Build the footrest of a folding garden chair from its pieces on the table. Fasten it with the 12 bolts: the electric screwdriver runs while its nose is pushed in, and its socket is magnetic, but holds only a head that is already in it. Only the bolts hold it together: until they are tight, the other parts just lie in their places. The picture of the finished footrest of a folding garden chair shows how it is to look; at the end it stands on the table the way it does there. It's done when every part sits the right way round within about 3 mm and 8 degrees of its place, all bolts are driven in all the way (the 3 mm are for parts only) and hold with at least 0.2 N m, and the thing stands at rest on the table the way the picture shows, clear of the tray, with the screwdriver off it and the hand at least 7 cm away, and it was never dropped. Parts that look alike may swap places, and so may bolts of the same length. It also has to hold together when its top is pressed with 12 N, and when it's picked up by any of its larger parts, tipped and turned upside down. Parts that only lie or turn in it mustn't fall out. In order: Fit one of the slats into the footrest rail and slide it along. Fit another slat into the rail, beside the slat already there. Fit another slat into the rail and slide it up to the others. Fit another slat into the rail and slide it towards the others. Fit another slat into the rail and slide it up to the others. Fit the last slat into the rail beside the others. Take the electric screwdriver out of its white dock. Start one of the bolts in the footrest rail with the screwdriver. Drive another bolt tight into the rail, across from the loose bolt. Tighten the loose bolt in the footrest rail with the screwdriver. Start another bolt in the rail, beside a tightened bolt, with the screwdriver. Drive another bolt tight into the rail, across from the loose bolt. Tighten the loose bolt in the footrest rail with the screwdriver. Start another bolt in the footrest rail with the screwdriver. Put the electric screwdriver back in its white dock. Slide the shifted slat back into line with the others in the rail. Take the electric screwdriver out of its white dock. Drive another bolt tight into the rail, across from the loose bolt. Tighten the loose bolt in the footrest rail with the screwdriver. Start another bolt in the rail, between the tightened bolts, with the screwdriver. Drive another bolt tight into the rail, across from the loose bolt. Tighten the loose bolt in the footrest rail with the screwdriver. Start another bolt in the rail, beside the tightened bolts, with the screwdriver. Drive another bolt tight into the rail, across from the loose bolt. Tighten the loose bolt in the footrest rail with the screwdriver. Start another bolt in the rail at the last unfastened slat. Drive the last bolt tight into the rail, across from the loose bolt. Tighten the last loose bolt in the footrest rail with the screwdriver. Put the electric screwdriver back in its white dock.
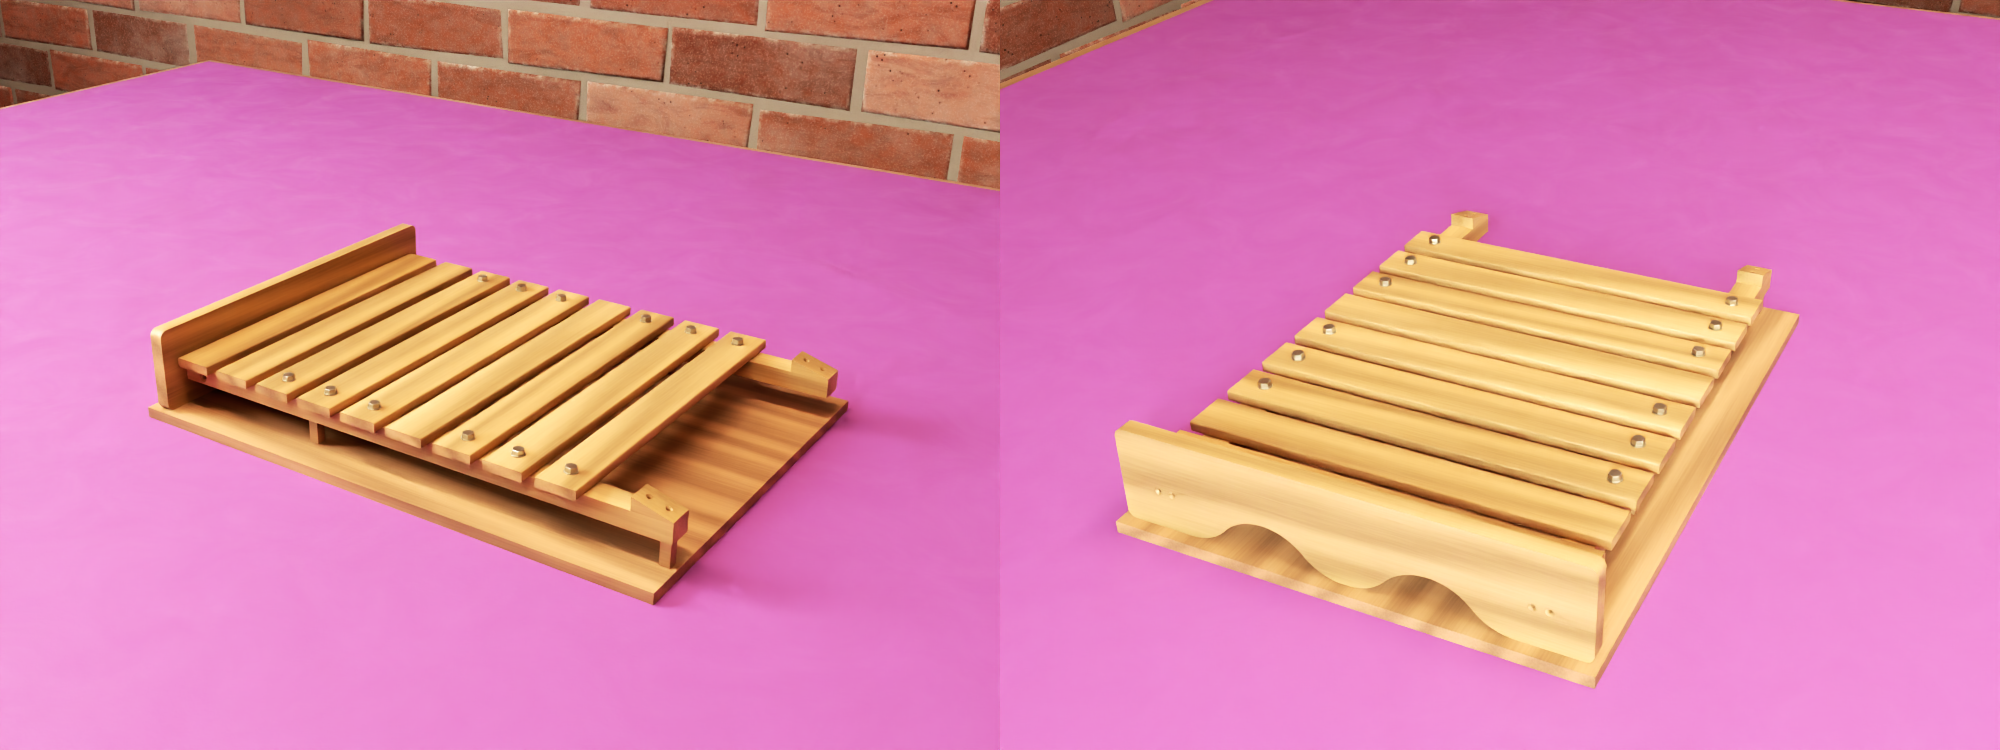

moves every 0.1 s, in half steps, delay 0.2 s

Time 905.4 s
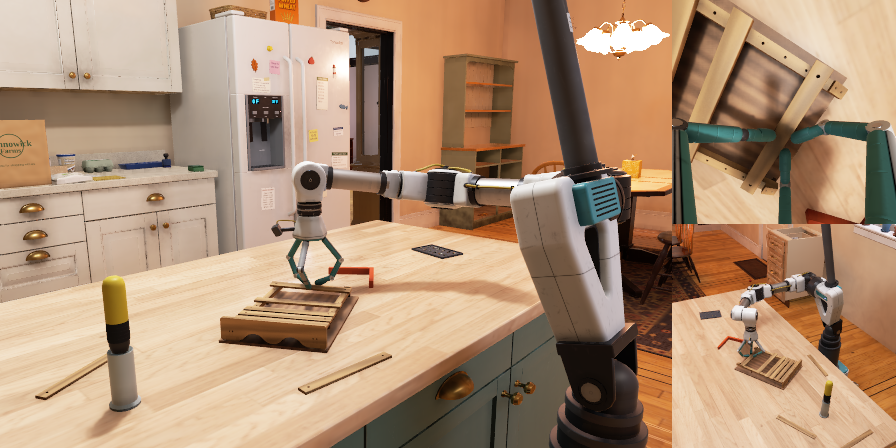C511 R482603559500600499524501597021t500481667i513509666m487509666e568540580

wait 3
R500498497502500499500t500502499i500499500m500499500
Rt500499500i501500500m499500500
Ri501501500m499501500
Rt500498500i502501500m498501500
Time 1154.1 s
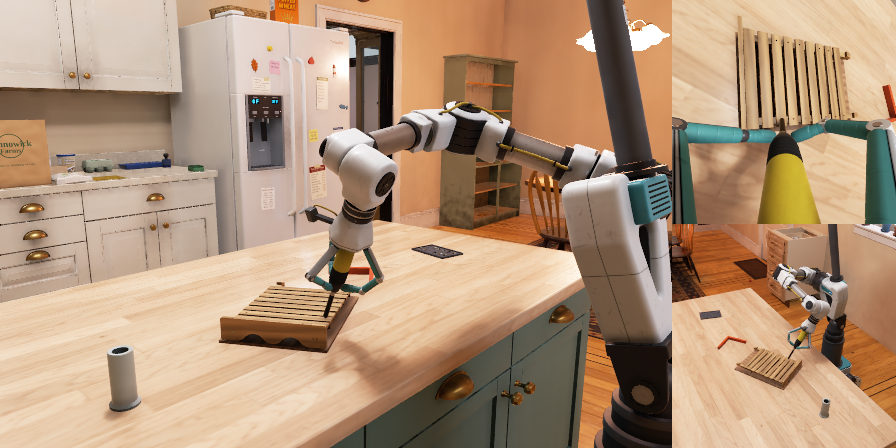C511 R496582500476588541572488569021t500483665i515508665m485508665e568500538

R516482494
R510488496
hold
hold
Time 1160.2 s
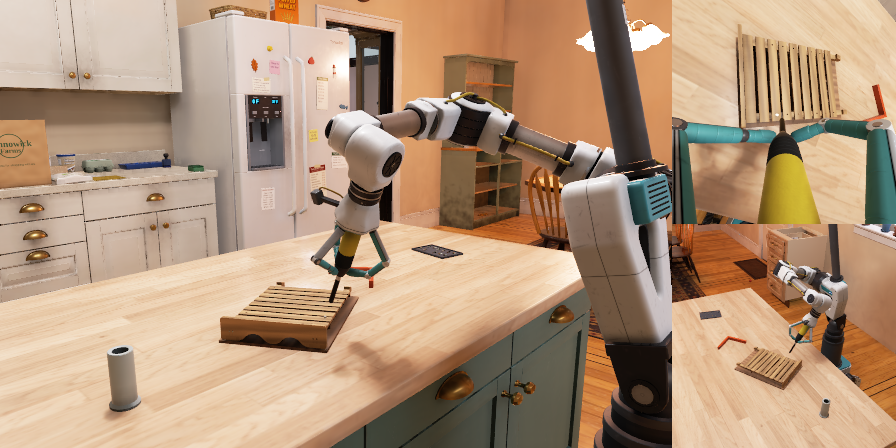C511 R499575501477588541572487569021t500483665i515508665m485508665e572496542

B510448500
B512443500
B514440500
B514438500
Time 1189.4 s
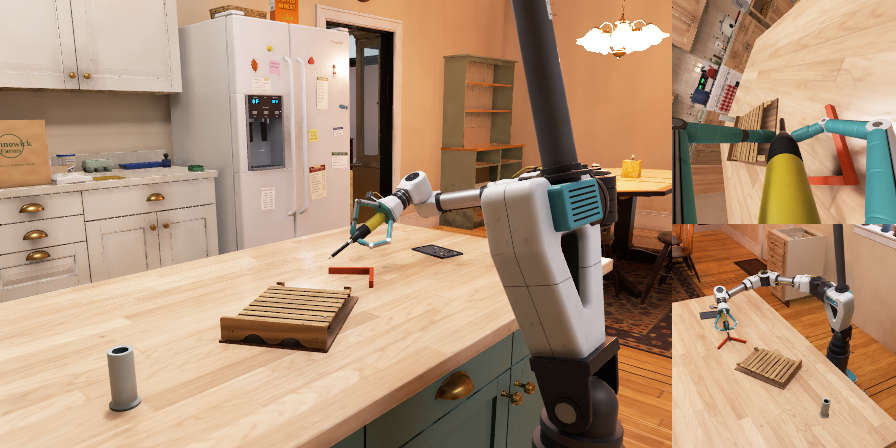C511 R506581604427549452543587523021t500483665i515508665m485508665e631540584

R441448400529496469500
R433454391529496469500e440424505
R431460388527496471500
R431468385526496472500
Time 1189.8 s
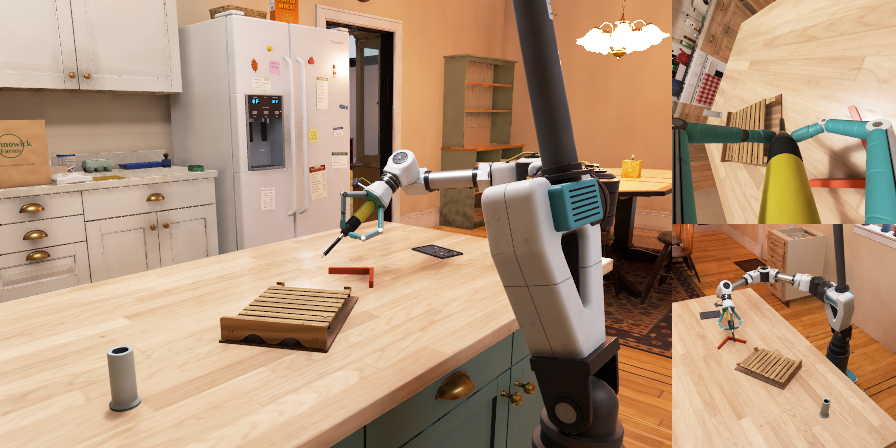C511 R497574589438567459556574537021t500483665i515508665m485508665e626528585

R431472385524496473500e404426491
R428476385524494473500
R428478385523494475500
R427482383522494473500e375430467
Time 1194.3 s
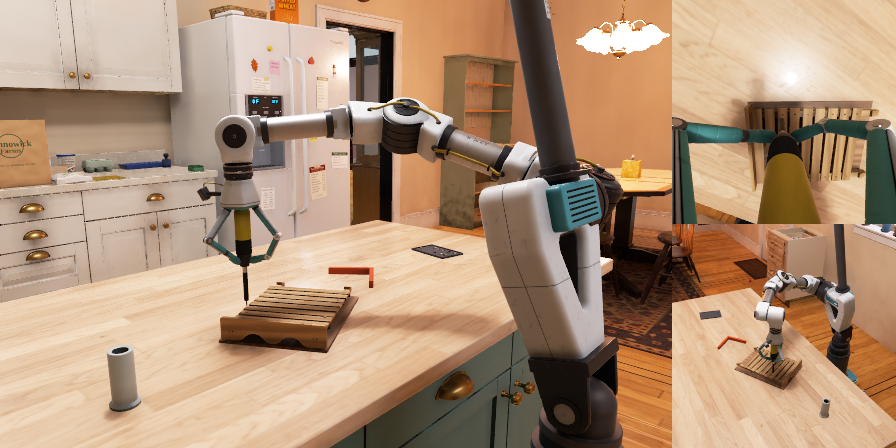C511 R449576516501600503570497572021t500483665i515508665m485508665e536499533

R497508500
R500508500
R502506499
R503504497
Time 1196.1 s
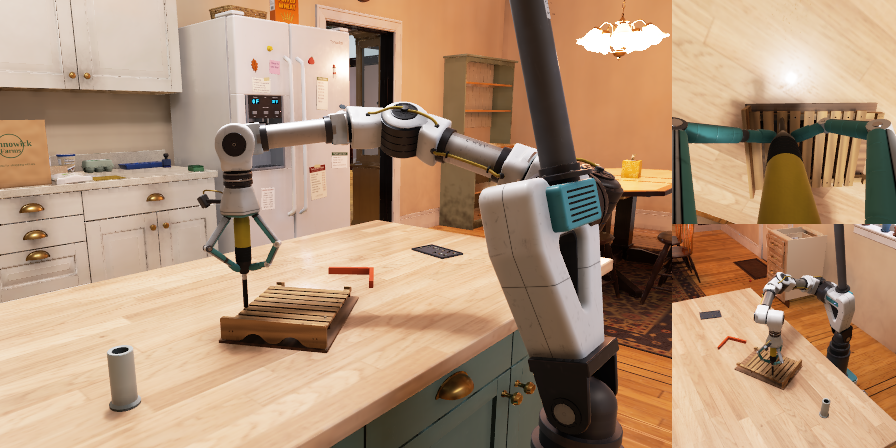C511 R449579517501600503570497572021t500483665i515508665m485508665e535501534

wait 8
R502496499
hold
R503498500
R503498500
R503498500
hold
R502498499
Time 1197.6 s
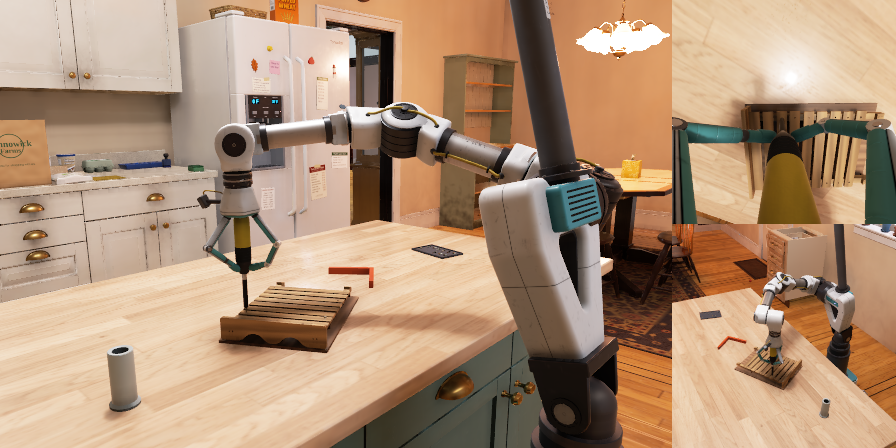C511 R449580517501600503570497572021t500483665i515508665m485508665e535501534

hold
R500498497
Rm525482480
R500496494
hold
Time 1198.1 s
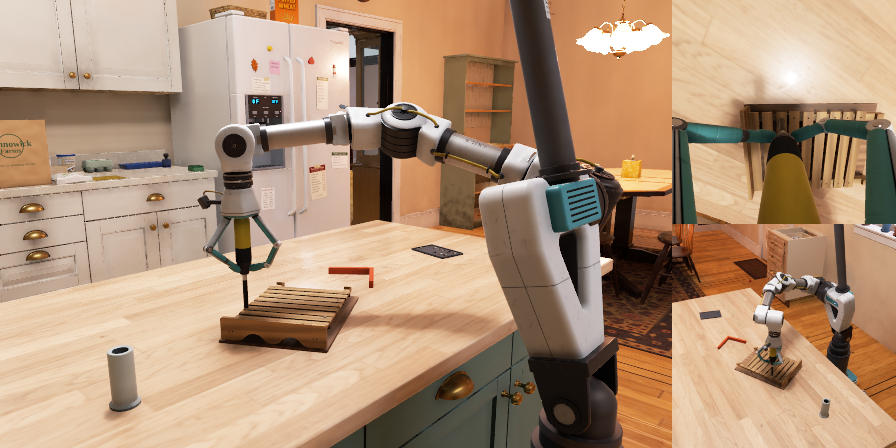C511 R449580517501600503570497572021t500483665i515508665m485508665e535501534

R502496496
hold
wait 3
Re495536512
hold
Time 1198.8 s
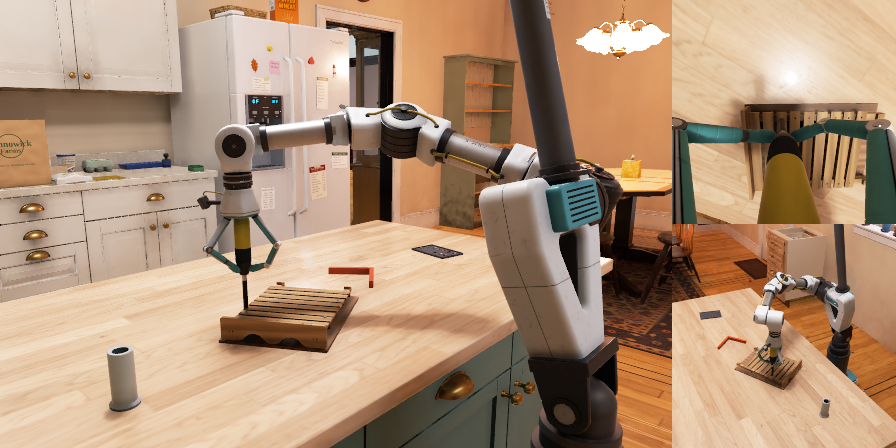C511 R449580517501600503570497572021t500483665i515508665m485508665e535501534

R502498499
R502498499
hold
R500498494
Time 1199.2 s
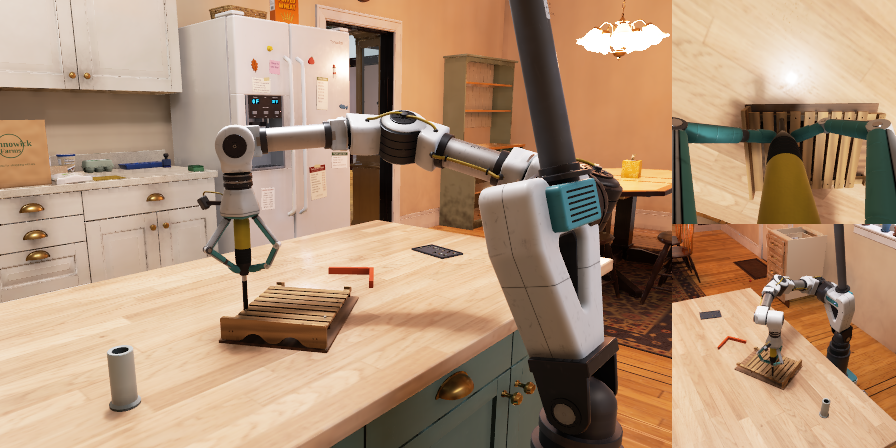C511 R449580517501600503570497572021t500483665i515508665m485508665e535505536

hold
hold
R502498496
hold
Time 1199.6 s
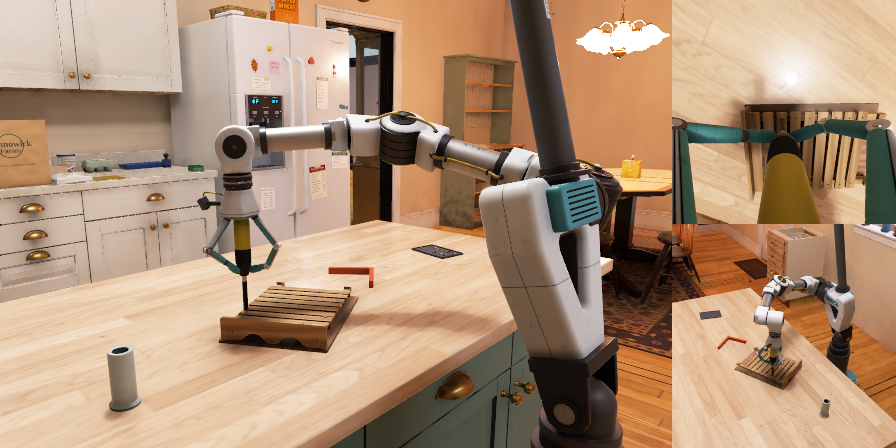C511 R449581517501600503570497572021t500483665i515508665m485508665e535505536

hold
R502498499
R502498499
hold
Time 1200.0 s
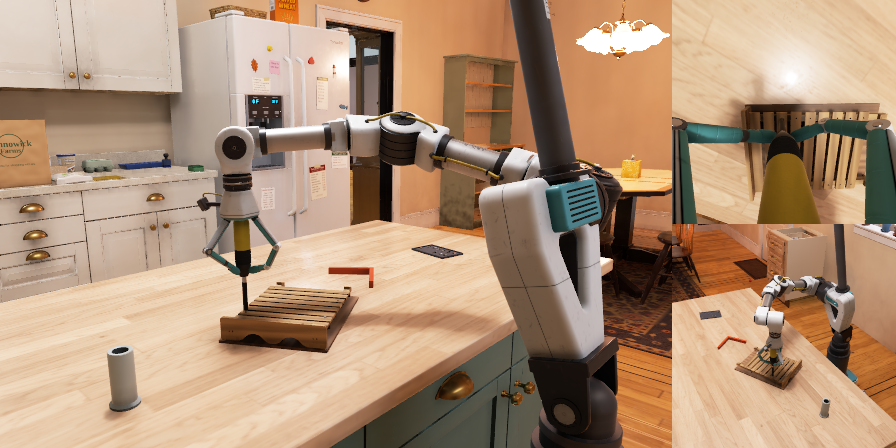C511 R449581516501600503570497572021t500483665i515508665m485508665e535505536

R502498499
hold
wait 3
Re495528507
hold
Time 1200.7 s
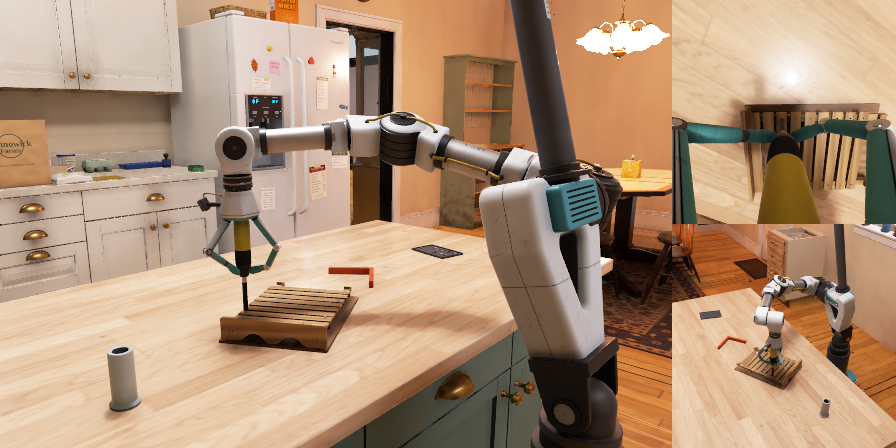C511 R449581517501600503570497572021t500483665i515508665m485508665e535505536

hold
hold
hold
hold
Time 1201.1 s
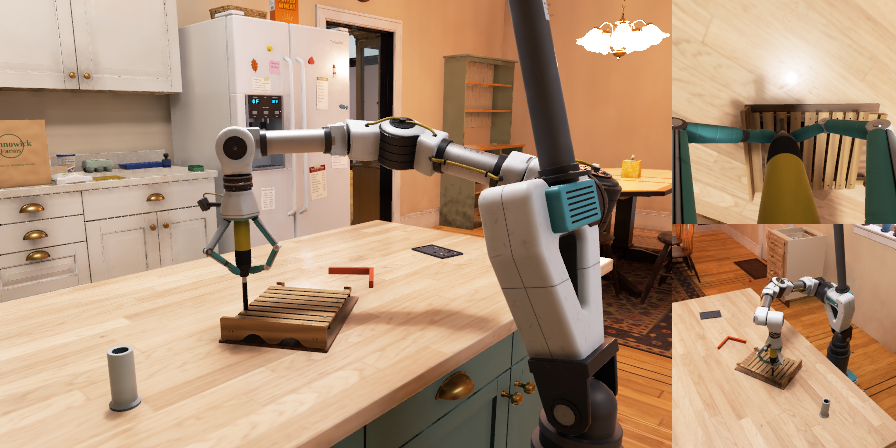C511 R449581517501600503570497572021t500483665i515508665m485508665e534508537

hold
hold
hold
hold
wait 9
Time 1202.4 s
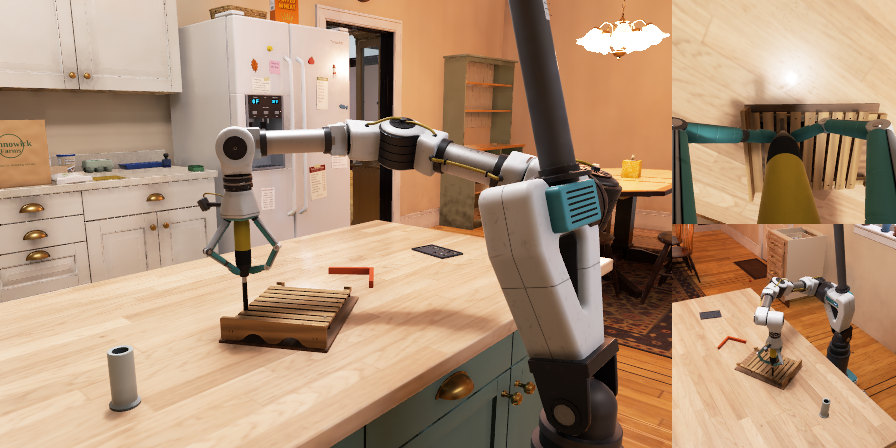C511 R449581517501600503570497572021t500483665i515508665m485508665e534508537

hold
R500502497
hold
R500504497
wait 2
R500504497m526483480
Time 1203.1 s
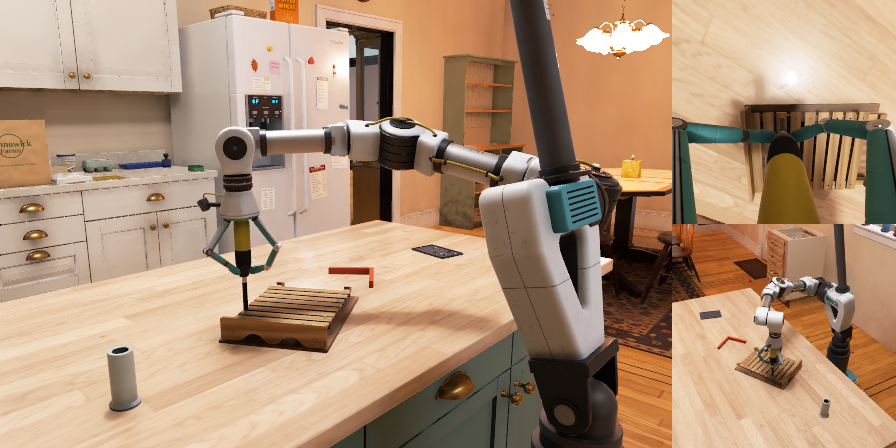C511 R449581517501600503570497572021t500483665i515508665m485508665e534508537

hold
R500506497
hold
hold
hold
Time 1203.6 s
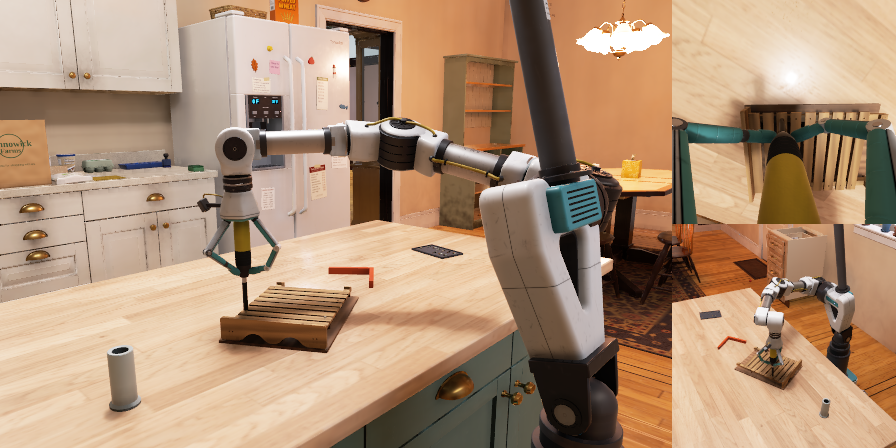C511 R449582517501600503570497572021t500483665i515508665m485508665e534509537

hold
R502506499
hold
hold
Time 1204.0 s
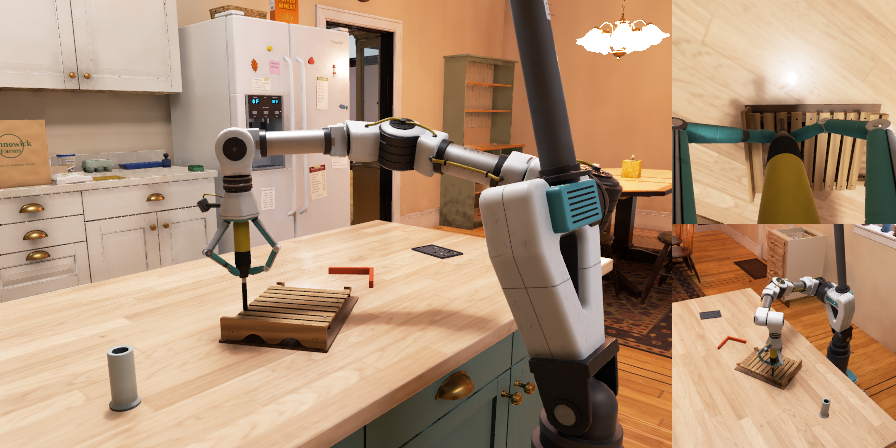C511 R449582516501600503570497572021t500483665i515508665m486508665e534509537

hold
hold
hold
hold
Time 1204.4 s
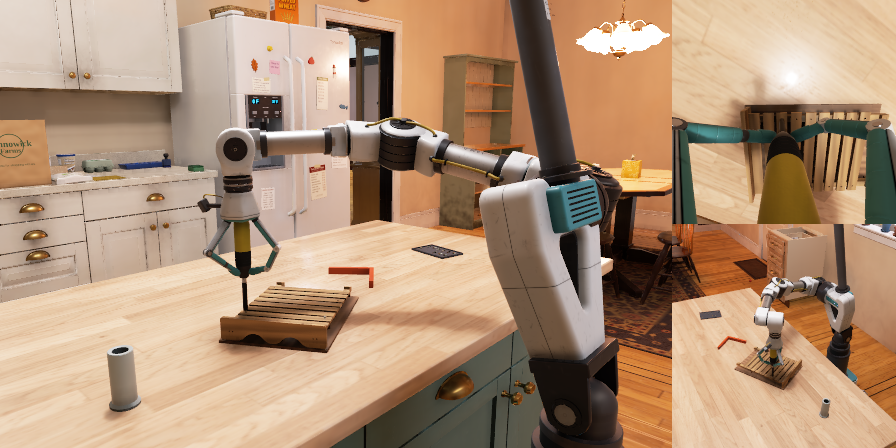C511 R449582516501600503570497572021t500483665i515508665m486508665e534509537

Re495528504
R502504499
R502500499
R500494500
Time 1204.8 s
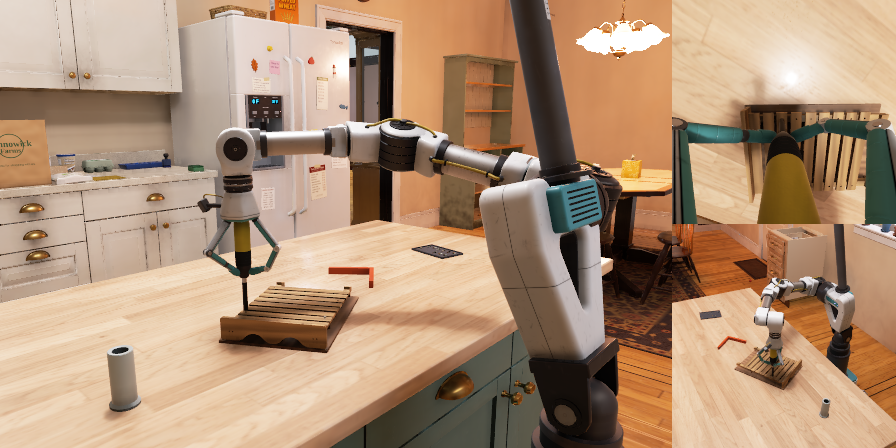C511 R449582516501600503570497572021t500483665i515508665m486508665e534511538

hold
hold
hold
hold
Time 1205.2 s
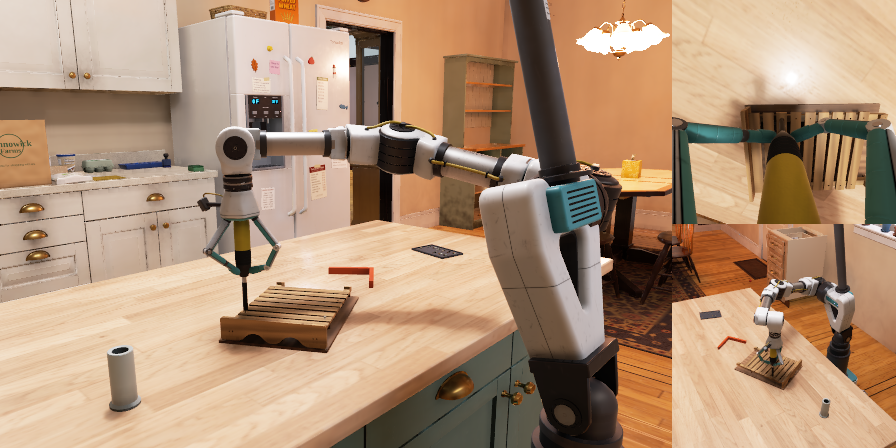C511 R449581517501600503570497572021t500483665i515508665m486508665e534511538

hold
hold
hold
Rm525482480
R502498496
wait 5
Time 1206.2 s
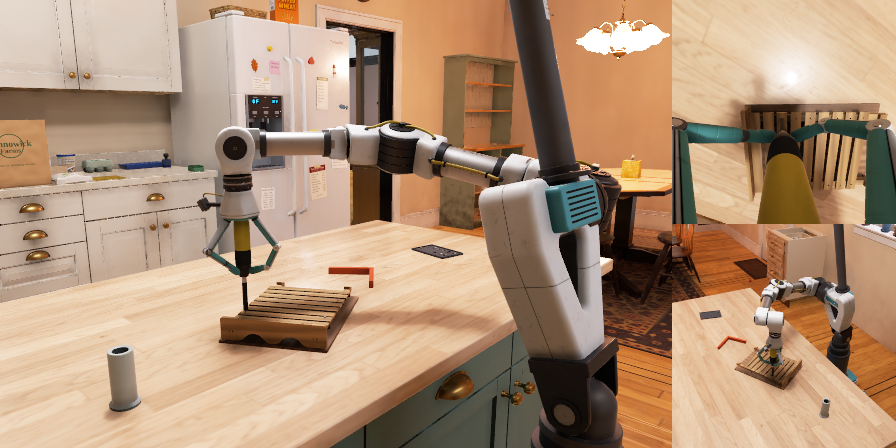C511 R449581517501600503570497572021t500483665i515508665m485508665e534511538

R502496499
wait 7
R500498497
R500500497
R500504497
R500506497
hold
hold
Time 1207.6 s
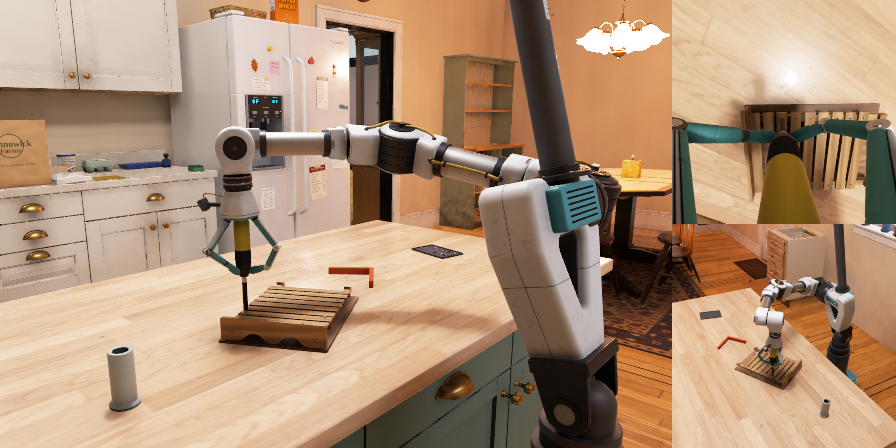C511 R449581517501600503570497572021t500483665i515508665m485508665e534511538

R499506498
hold
hold
R502504496
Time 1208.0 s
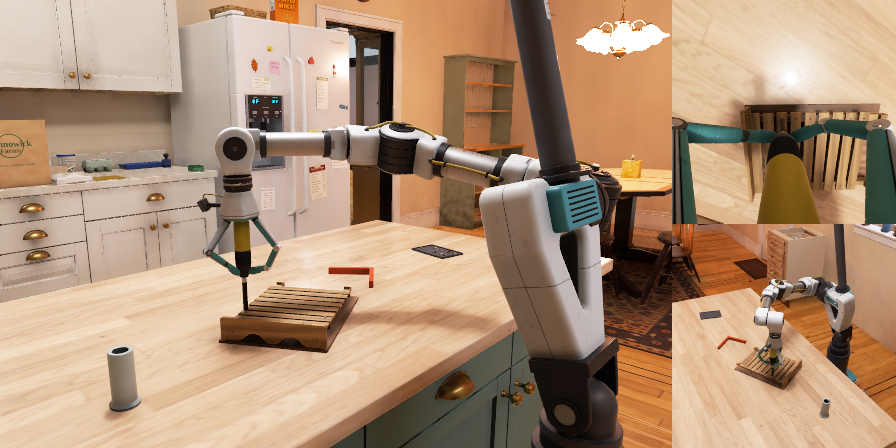C511 R449581517501600503570497572021t500483665i514508665m485508665e534511537

R502504496
R503506497
hold
R504504499
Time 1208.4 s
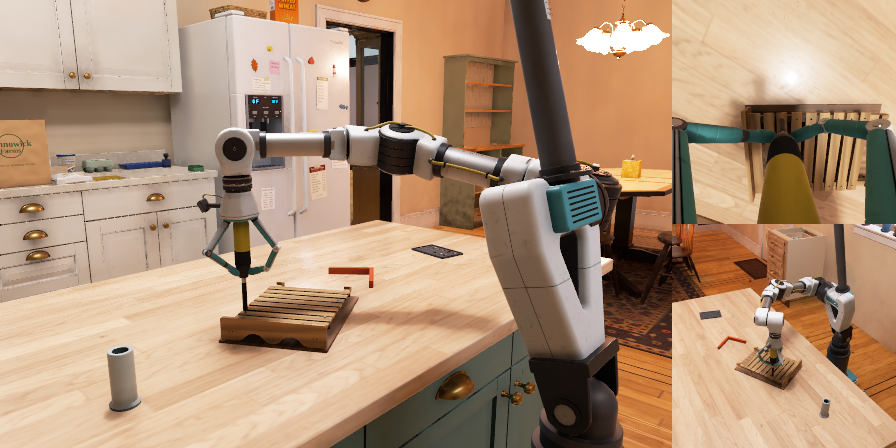C511 R449582516501600503570497572021t500483665i515508665m485508665e534511537

R503504500
hold
R500506500
hold
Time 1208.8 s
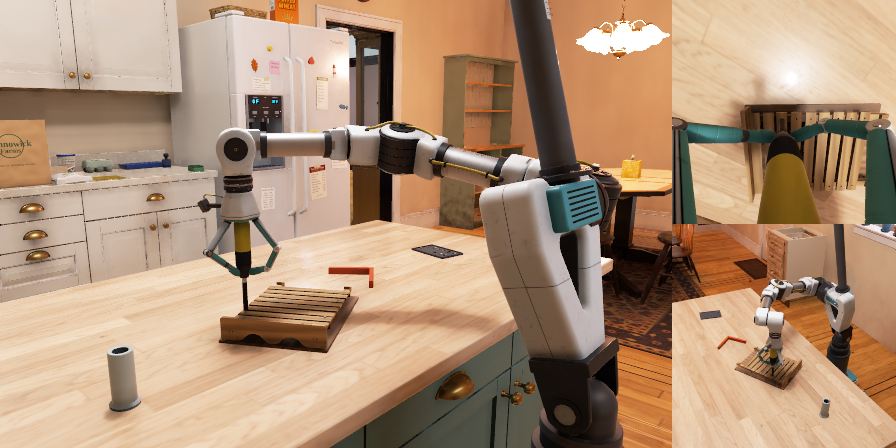C511 R449582517501600503570497572021t500483665i515508665m485508665e534511538

R500506497
hold
hold
hold
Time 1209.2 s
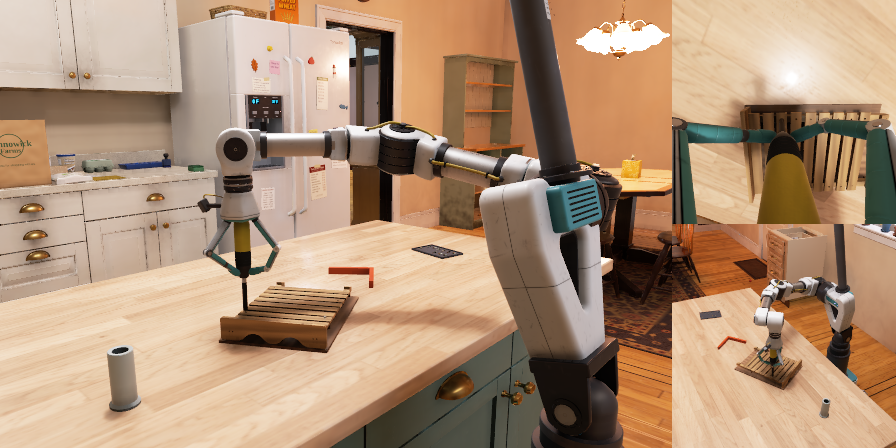C511 R449582517501600503570498572021t500483665i514508665m485508665e534511538

R502504499
hold
hold
hold
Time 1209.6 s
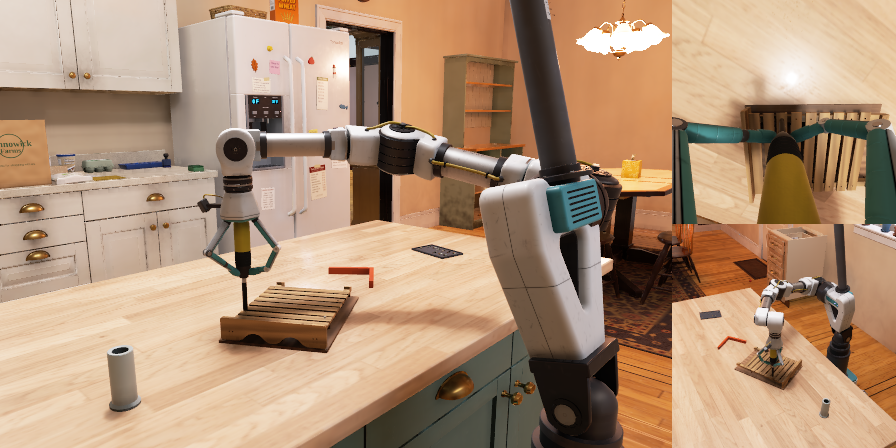C511 R449582516501600503570497572021t500483665i514508665m485508665e534511538

hold
Re494528502
R502500499
R502498499
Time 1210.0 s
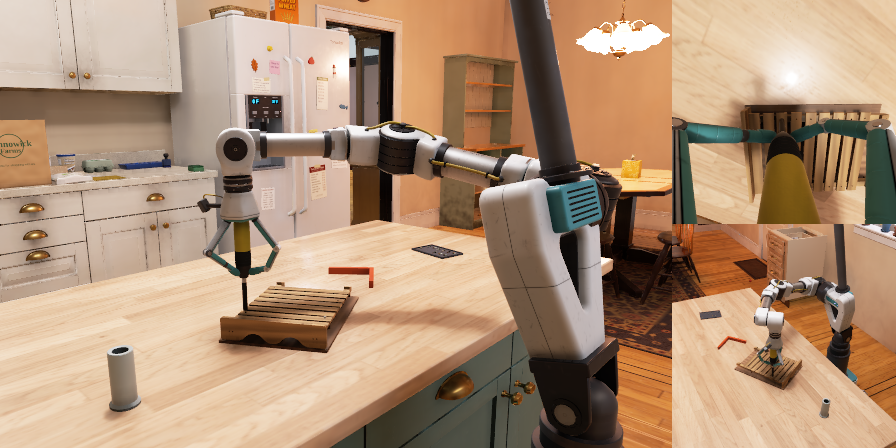C511 R449582516501600503570497572021t500483665i514508665m485508665e534512538

R502496499
Rm526483480
hold
R500500497
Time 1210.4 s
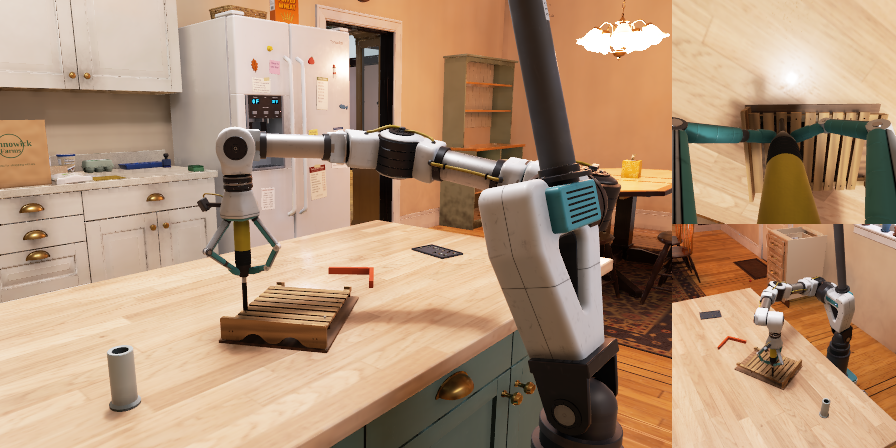C511 R449581517501600503570497572021t500483665i515508665m485508665e534514538

hold
hold
hold
R502498499
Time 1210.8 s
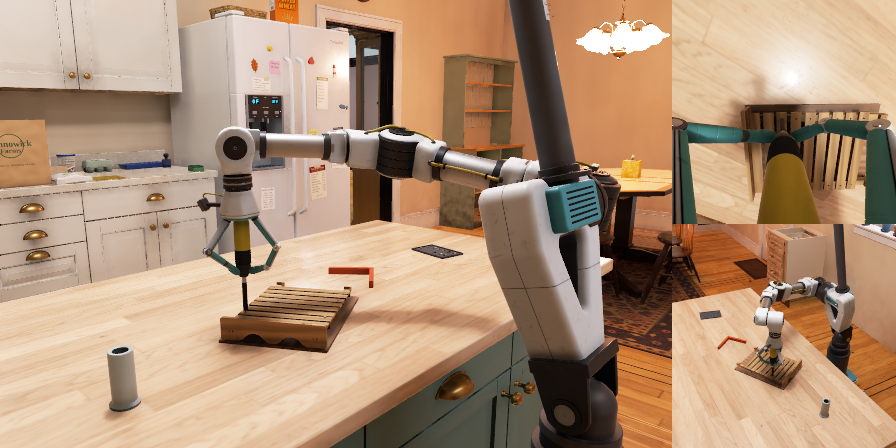C511 R449581517501600503570497572021t500483665i515508665m486508665e534514538

hold
R502496499
hold
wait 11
R502498496
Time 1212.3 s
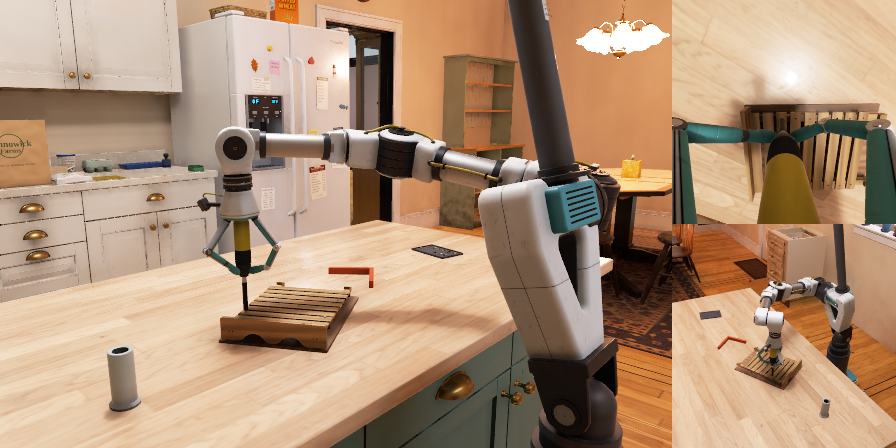C511 R449581517501600503570497572021t500483665i515508665m485508665e534513538

R502502496
R500506497
R500508497
R500510497
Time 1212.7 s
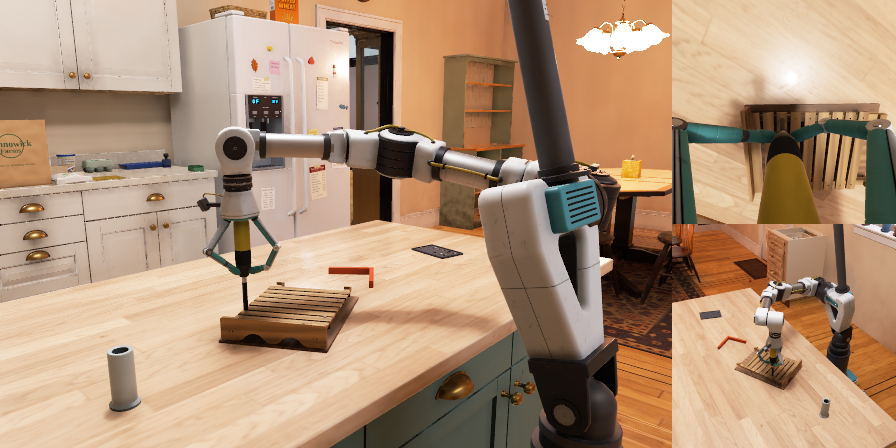C511 R449581517501600503570497572021t500483665i515508665m486508665e534514538

R499508498
R499504498
R497504497
R499506496
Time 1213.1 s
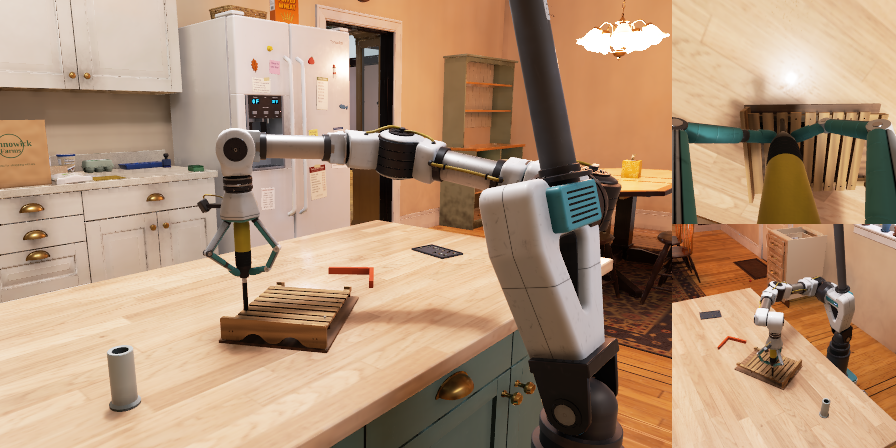C511 R449582517501600503570497572020t500483665i515508665m486508665e533514538

hold
R502506496m525482480
hold
R505504496
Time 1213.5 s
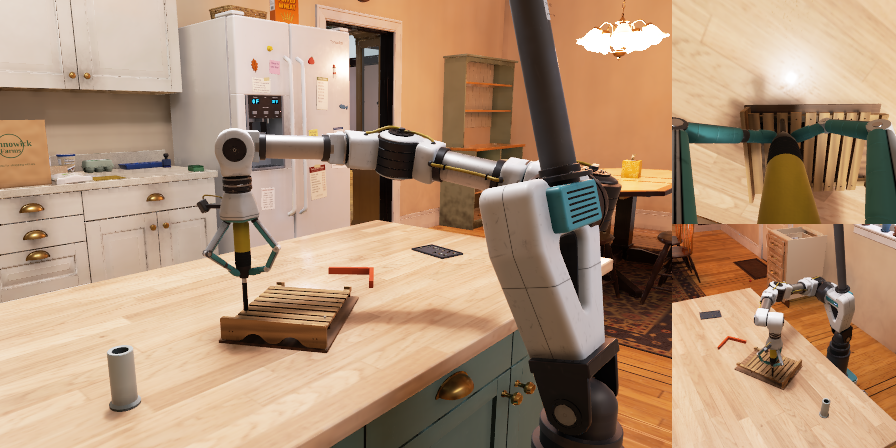C511 R449582516501600503570497572020t500484665i515508665m486508665e533514538

R504504499
R503506500
hold
R500506500
